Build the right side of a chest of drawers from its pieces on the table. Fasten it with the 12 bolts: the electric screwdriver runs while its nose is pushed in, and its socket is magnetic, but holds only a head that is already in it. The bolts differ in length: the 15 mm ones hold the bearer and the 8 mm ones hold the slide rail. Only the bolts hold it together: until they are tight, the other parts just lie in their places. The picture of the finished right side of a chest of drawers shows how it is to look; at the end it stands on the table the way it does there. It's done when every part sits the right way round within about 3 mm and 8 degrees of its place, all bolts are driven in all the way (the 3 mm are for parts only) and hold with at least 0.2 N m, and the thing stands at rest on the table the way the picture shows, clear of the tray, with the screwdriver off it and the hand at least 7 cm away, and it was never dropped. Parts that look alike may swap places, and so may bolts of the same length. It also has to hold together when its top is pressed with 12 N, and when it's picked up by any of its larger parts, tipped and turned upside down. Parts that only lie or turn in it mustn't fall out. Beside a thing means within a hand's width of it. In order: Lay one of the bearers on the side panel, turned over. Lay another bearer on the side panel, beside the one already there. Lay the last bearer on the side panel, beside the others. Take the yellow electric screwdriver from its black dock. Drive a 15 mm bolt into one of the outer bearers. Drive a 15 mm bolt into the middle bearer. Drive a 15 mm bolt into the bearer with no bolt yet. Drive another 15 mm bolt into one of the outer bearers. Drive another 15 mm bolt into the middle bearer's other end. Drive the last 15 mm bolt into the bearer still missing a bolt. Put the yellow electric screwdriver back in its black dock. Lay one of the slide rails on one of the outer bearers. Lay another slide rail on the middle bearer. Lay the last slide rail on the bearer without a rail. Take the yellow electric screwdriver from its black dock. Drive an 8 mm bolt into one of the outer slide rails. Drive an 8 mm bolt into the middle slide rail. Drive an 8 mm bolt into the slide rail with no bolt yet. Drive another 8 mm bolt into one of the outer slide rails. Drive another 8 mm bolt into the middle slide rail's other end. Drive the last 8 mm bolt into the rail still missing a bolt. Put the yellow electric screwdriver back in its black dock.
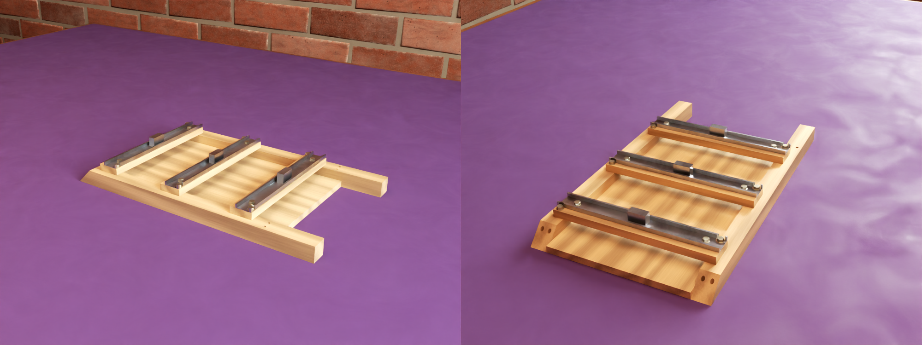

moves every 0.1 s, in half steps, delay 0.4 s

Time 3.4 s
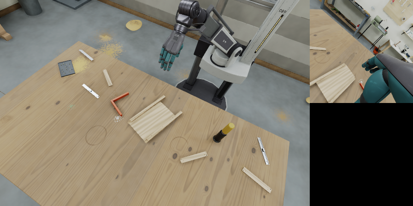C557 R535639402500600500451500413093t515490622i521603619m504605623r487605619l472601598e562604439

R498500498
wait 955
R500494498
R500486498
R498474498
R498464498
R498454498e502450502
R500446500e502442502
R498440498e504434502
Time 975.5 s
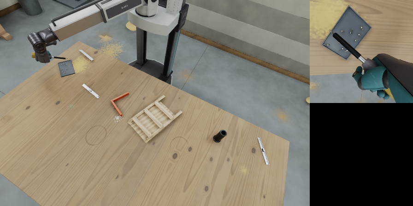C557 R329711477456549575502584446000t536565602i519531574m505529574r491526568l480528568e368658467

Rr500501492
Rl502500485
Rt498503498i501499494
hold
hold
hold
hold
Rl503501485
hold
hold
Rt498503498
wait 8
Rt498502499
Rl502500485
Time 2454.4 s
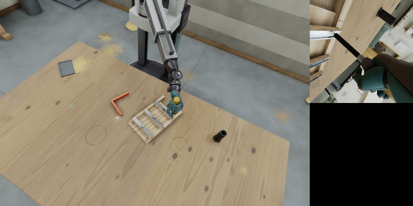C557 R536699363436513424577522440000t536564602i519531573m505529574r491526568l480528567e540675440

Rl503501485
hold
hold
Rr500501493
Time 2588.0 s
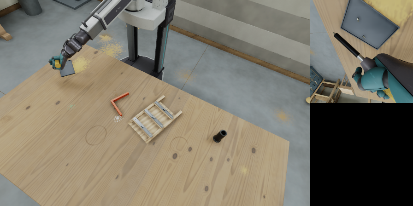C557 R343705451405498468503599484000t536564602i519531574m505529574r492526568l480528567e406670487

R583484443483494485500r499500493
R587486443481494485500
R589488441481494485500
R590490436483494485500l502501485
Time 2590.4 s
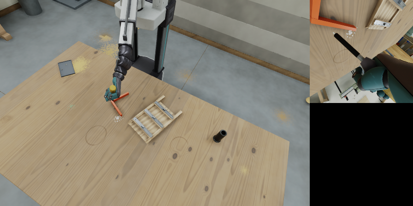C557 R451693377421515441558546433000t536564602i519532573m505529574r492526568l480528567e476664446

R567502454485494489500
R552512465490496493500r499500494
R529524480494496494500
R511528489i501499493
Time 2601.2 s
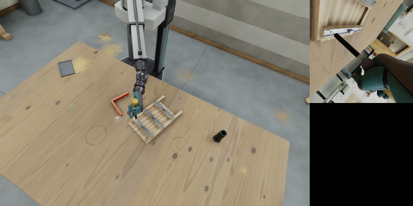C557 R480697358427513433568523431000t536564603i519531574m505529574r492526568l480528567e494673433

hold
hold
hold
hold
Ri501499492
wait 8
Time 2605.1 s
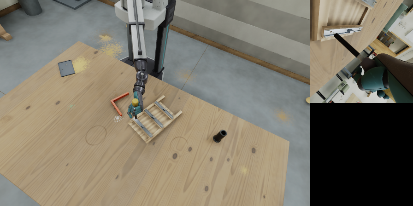C557 R480697358427513433568523431000t536564603i519532573m505529574r492526568l480528567e494673433

hold
Rr500501494
hold
hold
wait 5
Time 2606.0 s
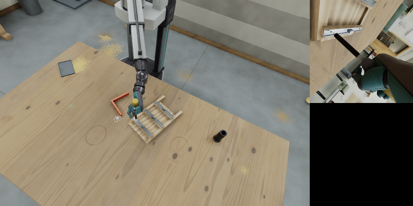C557 R480697358427513433568523431000t536564603i519532573m505529574r492526568l480528567e494673433

hold
hold
hold
Rr500500493
hold
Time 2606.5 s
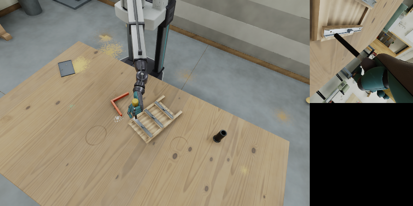C557 R480697358427513433568523431000t536564603i519532573m505529574r492526568l480528567e494673433

hold
hold
hold
hold
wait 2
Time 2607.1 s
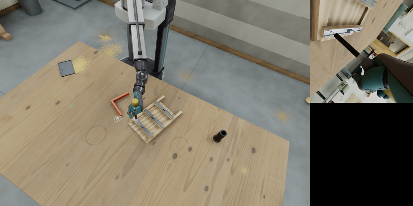C557 R480697358427513433568523431000t536564603i519532573m505529574r492526568l480528567e494673433

hold
Ri501498493
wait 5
Ri501499492
hold
hold
hold
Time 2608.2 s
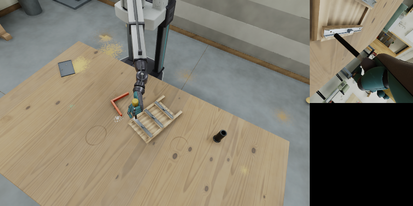C557 R480697358427513433568523431000t536564603i519531574m505529574r492526568l480528567e494673433

hold
hold
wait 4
Rr500500494
hold
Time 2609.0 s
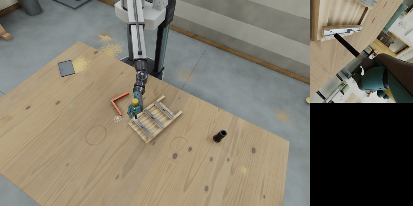C557 R480697358427513433568523431000t536564603i519531574m505529574r492526568l480528567e494673433

hold
hold
hold
Ri501500492
hold
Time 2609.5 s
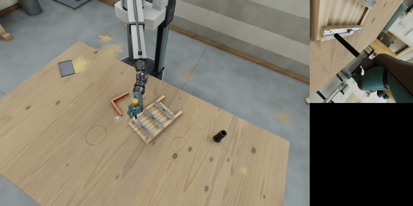C557 R480697358427513433568523431000t536564603i519531574m505529574r492526568l480528567e494673433

hold
hold
hold
hold
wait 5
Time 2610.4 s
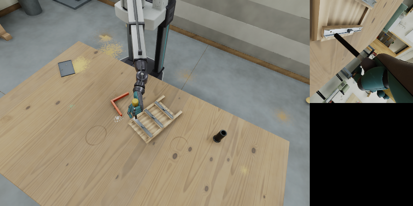C557 R480697358427513433568523431000t536564603i519532573m505529574r492526568l480528567e494673433

Ri501499493
hold
hold
hold
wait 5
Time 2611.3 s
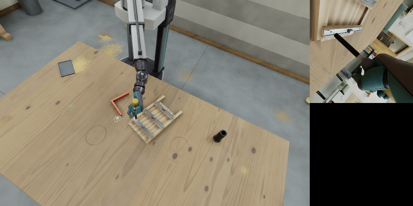C557 R480697358427513433568523431000t536564603i519532573m505529574r492526568l480528567e494673433

hold
hold
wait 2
Rr499501493
hold
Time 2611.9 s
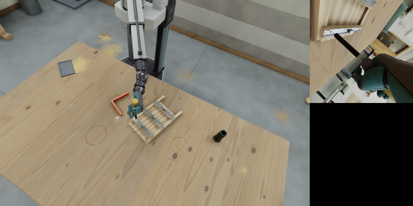C557 R480697358427513433568523431000t536564603i519532574m505529574r491526568l480528567e494673433

hold
hold
hold
hold
Rr500501493
hold
hold
hold
hold
hold
Rr500500493
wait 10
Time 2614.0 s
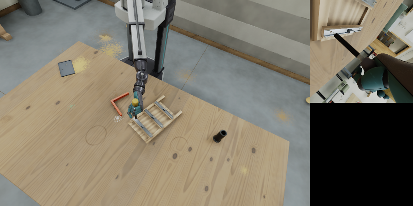C557 R480697358427513433568523431000t536564603i519532573m505529574r492526568l480528567e494673433

hold
Rr501500494
hold
Ri501498493
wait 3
Rr500501493
hold
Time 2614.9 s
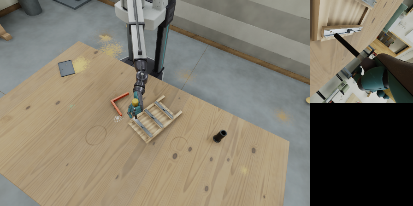C557 R480697358427513433568523431000t536564603i519531574m505529574r492526568l480528567e494673433

hold
Ri500499492r499500493
hold
hold
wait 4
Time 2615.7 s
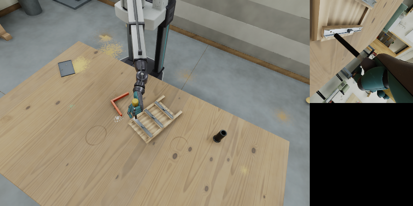C557 R480697358427513433568523431000t536564603i519531574m505529574r491526568l480528567e494673433

hold
Ri501499493
hold
hold
Rr500501494
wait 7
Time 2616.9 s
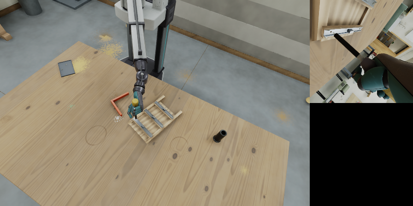C557 R480697358427513433568523431000t536564603i519531574m505529574r492526568l480528567e494673433

hold
Ri501500492l503501485
Rr501500493
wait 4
Rr500501493
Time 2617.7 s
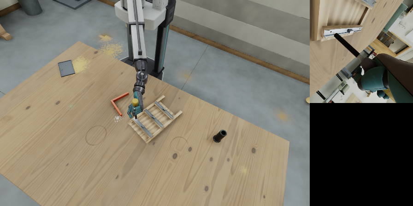C557 R480697358427513433568523431000t536564603i519532573m505529574r492526568l480528567e494673433

Rl502501485
Ri501499493
Rr499500493
hold
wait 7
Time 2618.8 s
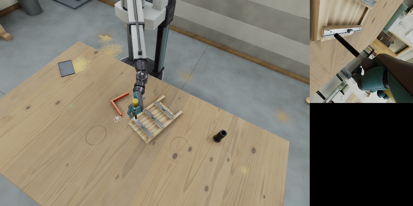C557 R480697358427513433568523431000t536564603i519532573m505529574r491526568l480528567e494673433

hold
hold
hold
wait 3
Rr500501493
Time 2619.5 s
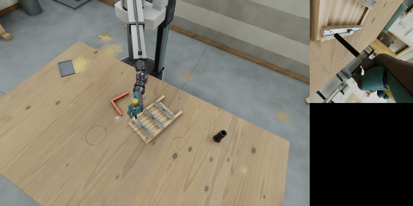C557 R480697358427513433568523431000t536564603i519532573m505529574r491526568l480528567e494673433

hold
hold
hold
hold
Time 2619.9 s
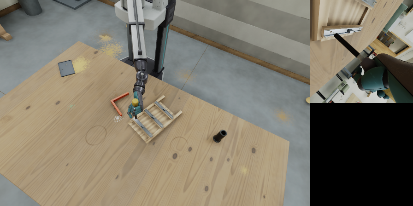C557 R480697358427513433568523431000t536564603i519532573m505529574r492526568l480528567e494673433

hold
hold
Rl502501486
hold
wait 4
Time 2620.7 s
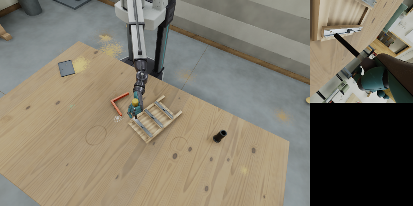C557 R480697358427513433568523431000t536564603i519532573m505529574r492526568l480528567e494673433

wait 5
Ri501498493r501500493
hold
hold
hold
Rr500500493
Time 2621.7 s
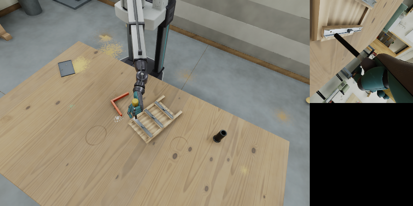C557 R480697358427513433568523431000t536564603i519531574m505529574r492526568l480528567e494673433

Ri501499493
hold
Rl502501485
hold
Rr499500493
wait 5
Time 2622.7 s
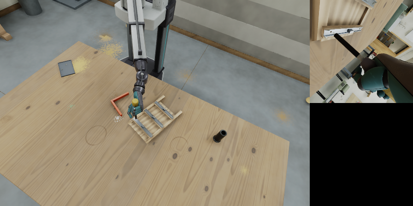C557 R480697358427513433568523431000t536564603i519531574m505529574r491526568l480528567e494673433

hold
hold
Rr500501494
hold
hold
hold
Ri501500492
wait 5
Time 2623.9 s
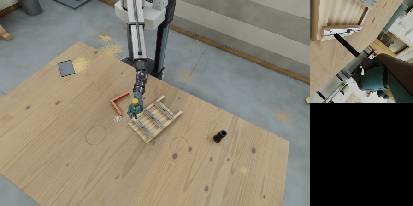C557 R480697358427513433568523431000t536564603i519532573m505529574r492526568l480528567e494673433

Rr501500493
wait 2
Rl503501485
hold
Rr500500493
hold
Ri500499493
Rr499500493
hold
Rl502500485
Rt498502499
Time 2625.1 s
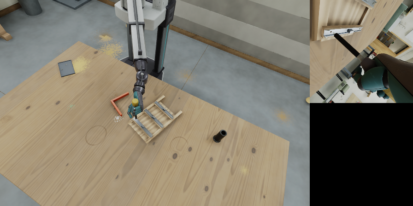C557 R480697358427513433568523431000t536564603i519532573m505529574r492526568l480528567e494673433

Ri501499493
Rt497503498
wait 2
Rt498502499
hold
Rt498503499r500501493
hold
R496500498
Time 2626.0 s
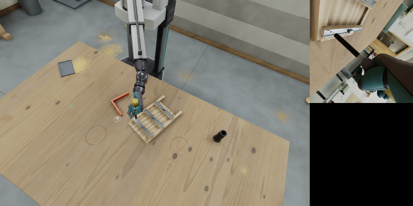C557 R480697358427513433568523431000t535564602i519532574m505529574r491526568l480527567e494673433

Rt499502499
R496502498t499501499
R496502498
R496502500l503501485
R496502500
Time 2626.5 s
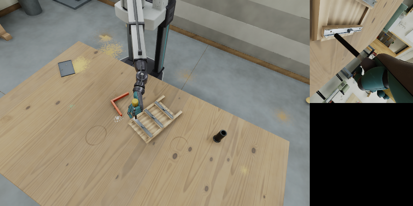C557 R480697357427513433568523431000t535564602i519532574m505529574r492526568l480527567e494673433

R498502500
Ri502499493
Rr501501494
hold
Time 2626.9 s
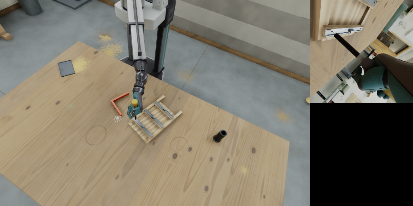C557 R480697357427513433568523431000t536564602i519532574m505529574r492526568l480528567e494674433

hold
hold
Rr500500493
Ri501499493l502501485
Rr499500493
hold
hold
Ri500499493
hold
Rt498502499
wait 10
Ri501498493r500501493
hold
hold
hold
hold
hold
hold
hold
Ri501499492
hold
hold
hold
hold
hold
Rl502501486
hold
Rr501500493
hold
hold
hold
Rr500500493
Ri502500493
hold
hold
hold
hold
Ri501499492r499501493
Rl502501485
hold
hold
hold
hold
hold
Ri500499492
hold
Rr500500493
hold
hold
hold
hold
hold
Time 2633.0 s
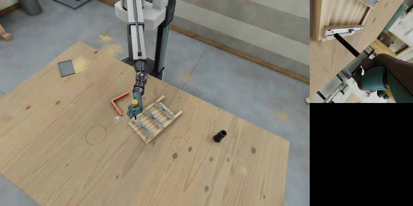C557 R480698357427513433568523431000t536564602i519531573m505529574r492526568l480528567e494674433

hold
hold
Ri501499493
hold
hold
hold
hold
hold
hold
Rr501501493l503501485
hold
hold
hold
hold
Rr500500493
hold
Ri502499493
Rr499500493l502500485
hold
hold
hold
hold
Ri501499493
hold
hold
hold
hold
Ri500499492
Rr500501494
hold
hold
Rl503501485
hold
hold
hold
hold
Ri501499493
Rl502501485
Rr501500493
hold
hold
Rr500500493
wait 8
Rr499500493
hold
hold
Ri502499493
hold
hold
hold
Rr500501493
hold
Ri501499493
hold
hold
hold
hold
hold
R500500502i500499492
R500502502
R498504500
Rr501500493
R498502500
R498502500
R498504500
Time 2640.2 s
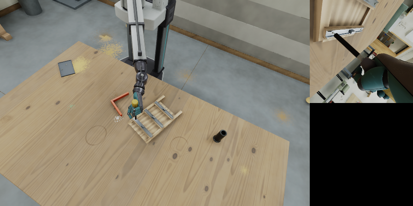C557 R480698357427513433568523431000t536564602i519531573m505529574r491526568l480528567e494675433

hold
R498502500r500501493
R498498500
hold
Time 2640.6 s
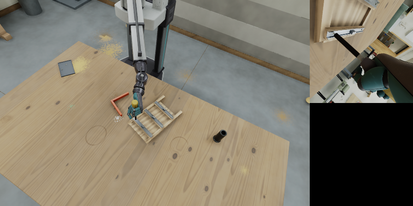C557 R480699357427513433568523431000t536564602i519531573m505529574r492526568l480528567e494676433

Ri501499493
hold
Rr499500493
hold
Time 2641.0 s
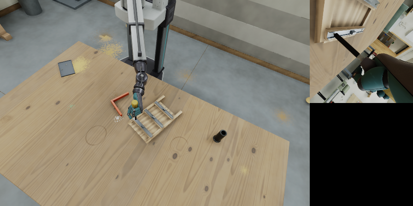C557 R480699357427514433568523431000t536564602i519531573m505529574r492526568l480528567e494675433

hold
hold
hold
hold
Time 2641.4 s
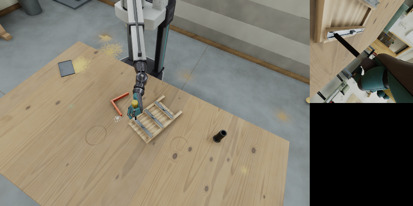C557 R480699357427513433568523431000t536564602i519531573m505529574r491526568l480528567e494675433

hold
hold
Rr500501493
hold
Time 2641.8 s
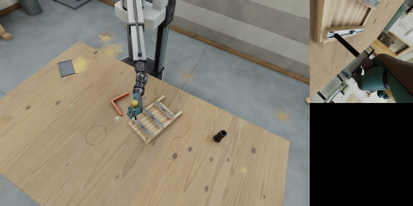C557 R480699357427513433568523431000t536564602i519531573m505529574r491526568l480528567e494675433

Ri502500493
hold
hold
hold
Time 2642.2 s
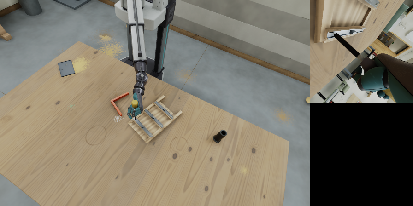C557 R480699357427513433568523431000t536564602i519531573m505529574r491526568l480528567e494675433

hold
hold
Ri501499493
hold
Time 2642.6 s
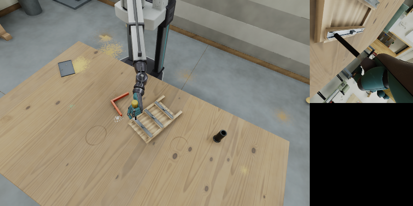C557 R480699357427513433568523431000t536564602i519532574m505529574r492526568l480528567e494675433

hold
hold
hold
hold
